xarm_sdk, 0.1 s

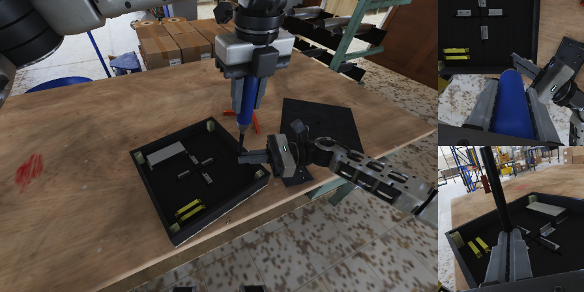R 420 -68 879, 0 99 -10, 100 0 0, 1. L 419 -59 1051, 1 0 -100, 34 -94 0, 31. Base. Head -1 48. Camera 119 -1 1265, 67 -1 -75, -1 -100 0
right.set_servo_cartesian([419.7, -68.2, 879.4, -178.8, -84.0, 88.7])
right.set_gripper_position(10)
left.set_servo_cartesian([419.5, -58.8, 1051.2, -179.9, -0.4, 19.7])
left.set_gripper_position(243)
base.move(0.0, 0.0, 0.0)
head.move(-0.8, 48.2)

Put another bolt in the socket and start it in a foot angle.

right.set_servo_cartesian([419.7, -68.2, 879.4, -178.8, -84.2, 88.7])
right.set_gripper_position(118)
left.set_servo_cartesian([419.3, -58.7, 1051.0, -180.0, -0.3, 19.7])
left.set_gripper_position(4)
base.move(-0.1, 0.1, 0.0)
